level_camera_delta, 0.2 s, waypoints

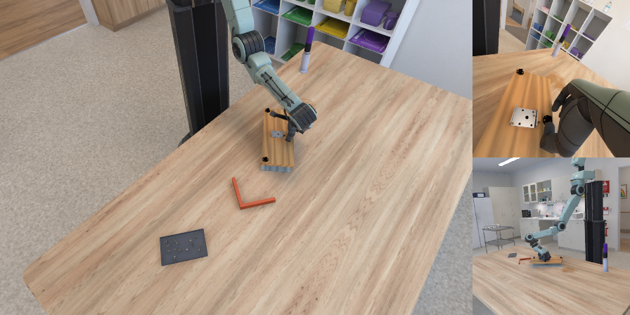R 225 884 838, -12 99 7, 46 -1 89, 15, tips 22 32 129, 23 80 130, 8 52 89, -13 48 80. Base. Camera 945, 0 78 63, 100 0 0

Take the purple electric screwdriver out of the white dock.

R508487504499500499499t500500500i500500500m500500500r500500500 B500500500
